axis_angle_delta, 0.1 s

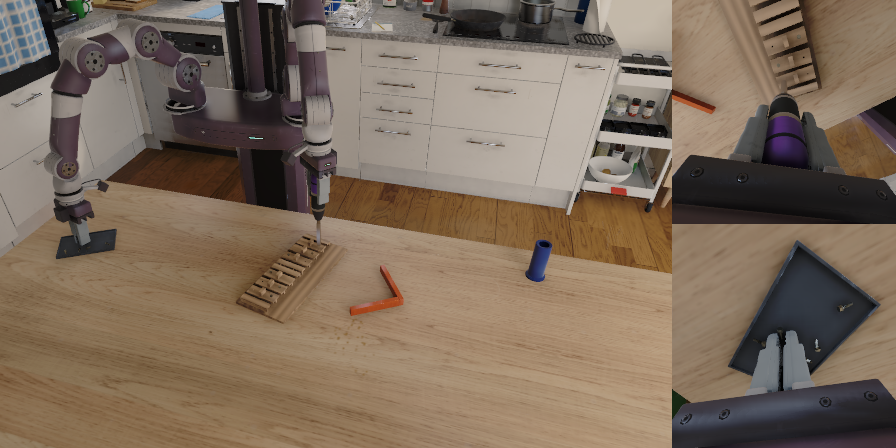R 456 -346 17, 7 -2 -100, 32 95 1, 8. L 345 304 186, 1 -1 -100, -71 -71 0, 36. Base. Camera 1396 602 876, -79 -19 -58, -23 97 0

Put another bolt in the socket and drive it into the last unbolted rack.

right position: 0.0 0.0 0.0; gripper: 0.9
left position: 0.0 0.0 -0.2; gripper: 2.6
base: 0.0 0.0 0.0
